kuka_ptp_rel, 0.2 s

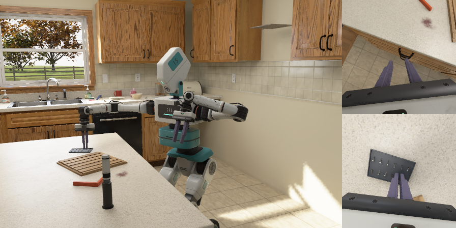R joints 88 70 -84 79 -89 89 141, 491 -481 28, 6 6 -100, -74 67 -1, 6. L joints 107 68 -79 130 -90 95 61, 419 268 171, 42 0 -91, 0 -100 0, 40. Torso joints 208. Base. Camera 1758 1255 594, -78 -60 -16, -61 79 -1

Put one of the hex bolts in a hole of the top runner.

R: PTP_REL {A1 1.45, A2 -1.18, A3 0.45, A4 4.59, A5 -3.67, A6 -0.03, A7 -2.35}
R: GRIP(0.0)
